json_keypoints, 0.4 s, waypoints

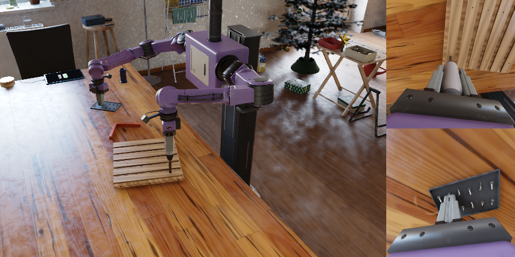R 543 -407 15, 0 0 -100, -68 74 0, 2. L 441 366 165, 1 0 -100, -32 -95 0, 37. Base. Camera 883 1519 987, -37 -77 -52, -90 43 0
{"right": {"points": [542.9, -407.3, 135.1, 550.4, -415.2, 15.1, 535.6, -399.1, 15.1]}, "left": {"points": [439.9, 366.2, 285.4, 432.0, 339.3, 165.3, 450.3, 393.0, 165.5]}, "base": [0.0, 0.0, 0.000]}

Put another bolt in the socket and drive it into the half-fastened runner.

{"right": {"points": [543.5, -407.8, 145.6, 550.3, -415.2, 25.6, 536.6, -400.3, 25.6]}, "left": {"points": [440.2, 367.8, 281.0, 433.8, 345.0, 161.0, 449.0, 389.7, 161.0]}}
